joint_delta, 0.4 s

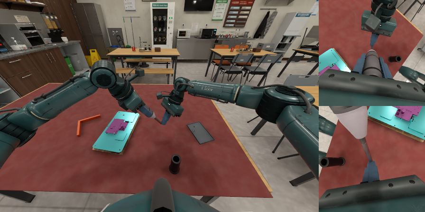R joints 89 20 -98 73 -63 74 -73, 496 -14 124, -22 37 -90, 86 51 0, 0. L joints 72 40 -58 116 80 -82 12, 452 63 237, 26 -47 -85, -86 -51 1, 36. Torso joints 344. Base. Camera 116 2 525, 79 2 -61, 2 -100 0

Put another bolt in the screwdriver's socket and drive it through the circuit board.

R500501500500500500500500 L510503490499505504268464 B500500500
